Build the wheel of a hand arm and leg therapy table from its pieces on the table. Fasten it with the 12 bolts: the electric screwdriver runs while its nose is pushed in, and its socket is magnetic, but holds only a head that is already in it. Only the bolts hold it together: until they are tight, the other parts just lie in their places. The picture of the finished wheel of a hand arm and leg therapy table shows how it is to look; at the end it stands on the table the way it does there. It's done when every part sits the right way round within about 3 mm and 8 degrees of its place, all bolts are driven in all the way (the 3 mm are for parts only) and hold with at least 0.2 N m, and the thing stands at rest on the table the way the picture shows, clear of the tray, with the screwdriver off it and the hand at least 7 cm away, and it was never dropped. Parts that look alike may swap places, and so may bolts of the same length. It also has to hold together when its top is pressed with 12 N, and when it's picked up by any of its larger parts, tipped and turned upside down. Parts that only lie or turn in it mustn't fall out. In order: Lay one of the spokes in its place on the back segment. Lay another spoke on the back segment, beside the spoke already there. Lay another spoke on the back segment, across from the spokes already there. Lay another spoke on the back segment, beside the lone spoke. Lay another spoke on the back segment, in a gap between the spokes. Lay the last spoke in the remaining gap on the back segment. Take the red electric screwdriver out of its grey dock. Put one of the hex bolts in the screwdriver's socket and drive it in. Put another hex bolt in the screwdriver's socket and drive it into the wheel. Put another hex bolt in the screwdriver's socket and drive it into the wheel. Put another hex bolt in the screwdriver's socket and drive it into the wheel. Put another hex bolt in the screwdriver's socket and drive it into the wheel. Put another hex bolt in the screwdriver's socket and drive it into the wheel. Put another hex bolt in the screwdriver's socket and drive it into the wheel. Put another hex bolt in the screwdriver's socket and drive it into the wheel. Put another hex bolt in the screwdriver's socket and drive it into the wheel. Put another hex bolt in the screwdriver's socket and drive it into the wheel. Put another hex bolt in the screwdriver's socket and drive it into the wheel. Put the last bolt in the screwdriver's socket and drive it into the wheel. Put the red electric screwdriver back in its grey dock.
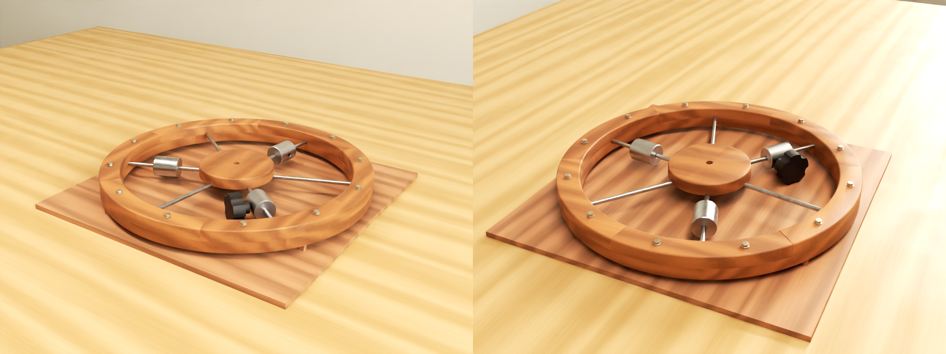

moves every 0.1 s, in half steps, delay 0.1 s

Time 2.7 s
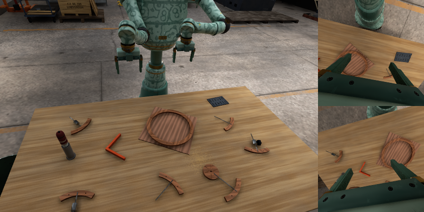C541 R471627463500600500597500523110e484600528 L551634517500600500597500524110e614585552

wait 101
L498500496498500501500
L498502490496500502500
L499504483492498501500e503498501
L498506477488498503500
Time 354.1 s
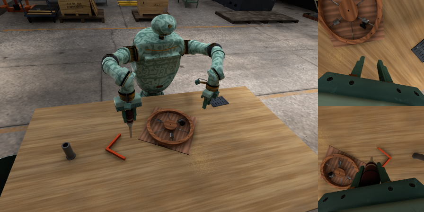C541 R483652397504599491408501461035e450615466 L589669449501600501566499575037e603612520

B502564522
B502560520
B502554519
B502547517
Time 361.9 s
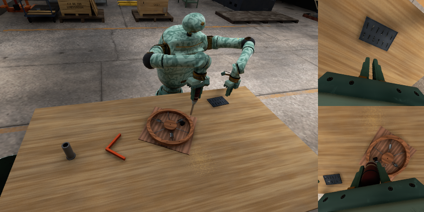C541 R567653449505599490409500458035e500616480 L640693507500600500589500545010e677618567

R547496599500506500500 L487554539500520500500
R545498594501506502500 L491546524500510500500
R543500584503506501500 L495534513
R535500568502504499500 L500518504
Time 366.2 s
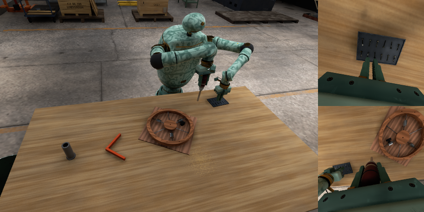C541 R582653478503599490406500465035e510616479 L631711510500600500597500525010e673628561

L496522502
L501508502
L500500500
hold
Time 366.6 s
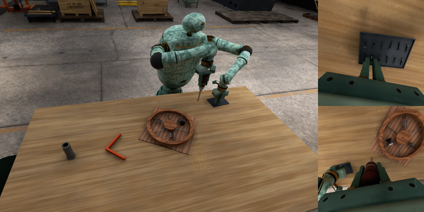C541 R582653478503599490406500465035e510616479 L630715510500600500597500524010e673630560

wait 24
L499500503
L501504502
L501506502
L501508502
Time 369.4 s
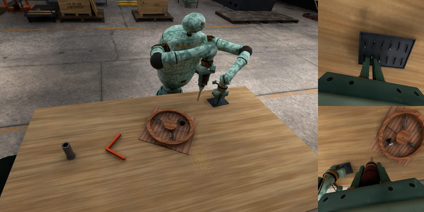C541 R582653478503599490406500465035e510616479 L630716510500600500597500524010e673630560

L501508502
L500506500
L498504501
L498502501
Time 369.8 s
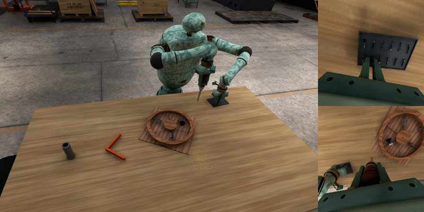C541 R582653478503599490406500465035e510616479 L630717510500600500597500524010e673631560

L498502501
L500504500
L500504500
hold
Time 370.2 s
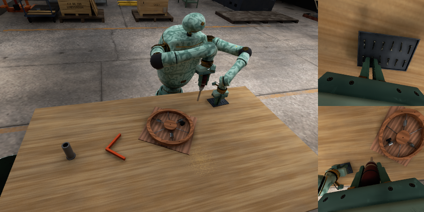C541 R582653479503599490406500465035e510616479 L630718510500600500597500524010e673632560

L500498500
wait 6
L499500503500500500490
hold
L501498502
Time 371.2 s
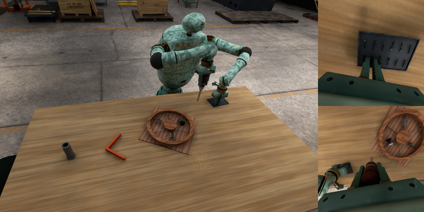C541 R582653478503599490406500465035e510616479 L630718510500600500597500524002e673632560

hold
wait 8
L498496501
L498490501
L497480499499496503500
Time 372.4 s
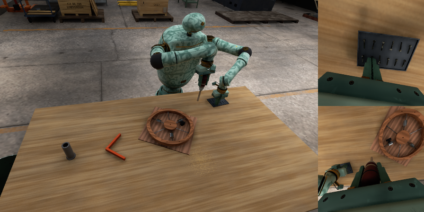C541 R582653478503599490406500465035e510616479 L630718510500600500597500524002e673631560

L494474496497490508500
L482476490494478516500
L473480484491468524500
L465484481490460531500
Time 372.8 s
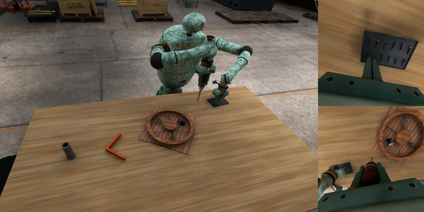C541 R582653478503599490406500465035e510616479 L628713508492600496593509536002e676632563

L460488479488454536500
L459488477489454538500
L456488476492454541500
L456488476496454544500
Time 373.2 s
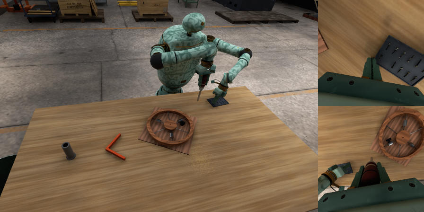C541 R582653478503599490406500465035e510616479 L620710504472595484574532559002e679638567

L459488477498456545500
L461488478501460546500
L461488478502460548500
L461488478504462548500
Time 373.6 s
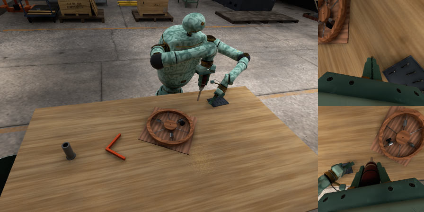C541 R582653478503599490406500465035e510616479 L610708498448579469532552579002e682653572

L461486478507464549500
L461484478511466552500
L461484478511470554500
L461484478511474554500
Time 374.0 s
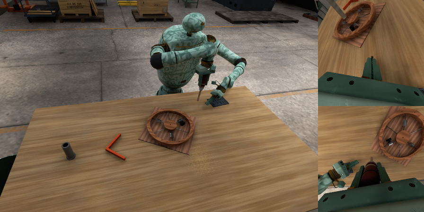C541 R582653478503599490406500465035e510616479 L603705493433562459495552586002e680662575

L460484479514474555500
L460482479517478556500
R501498502 L462482480517482556500
R507506506 L465484481516486554500
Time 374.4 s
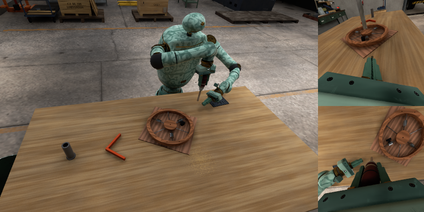C541 R582653478503599490406500465035e510616479 L594701488420533450458529586002e672680578

R513514509 L468488484515488548500
R517520514 L475490487511490539500
R522524519 L481492493508492527500
R520520520 L490496498505496515500
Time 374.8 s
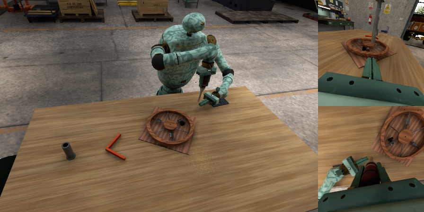C541 R584656480503599490406500465035e512618479 L588699484417513446446505584002e665689579

R516512515
R509506509
hold
L500498500
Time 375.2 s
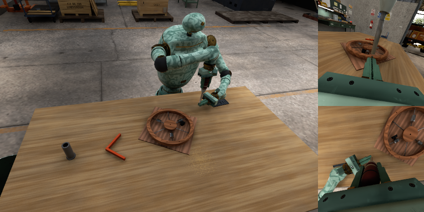C541 R588660483503599490406500465035e516620478 L587698484417508445444500583002e662691580

R498496501
hold
hold
L499498503
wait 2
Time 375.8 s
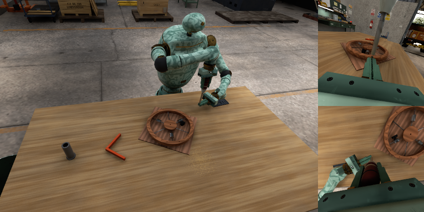C541 R588660483503599490406500465035e516620478 L587698484417509445445500583002e662691580

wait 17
R499498503
R500502504
R502504504
R501506502
R498506501
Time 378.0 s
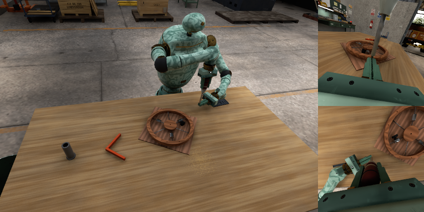C541 R588661483503599490406500465035e516621478 L587698484417509445445500583002e662691580

R498504501500498500500
R501502502500490500500
R502500504500478500500
R502498504500472500500
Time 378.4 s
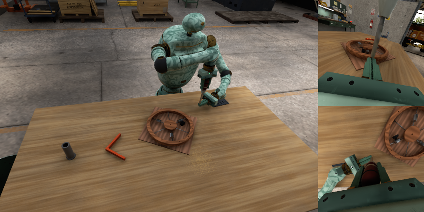C541 R588662483504599490407500462035e516621478 L587699484417509445444500583002e662691580

R499498503500472500500
R501498502500472500500
R501500502500472500500
R498498501500472500500
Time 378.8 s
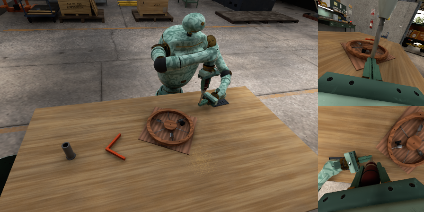C541 R588662483506599491419499441035e515620478 L587698484417509445444500583001e662691580

R496498500502472499500
R496498500500472500500
R498500501500472500500
R501500502498472501500
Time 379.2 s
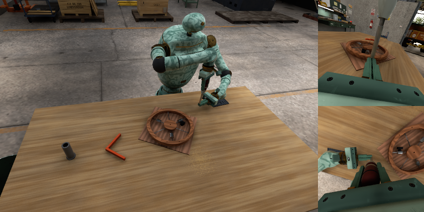C541 R588662483508599493433500425035e513621478 L587698484417509445445500583001e662691580

R502498504498472501500
R499498503500472500500
R499498503500472500500
R499500503500472500500
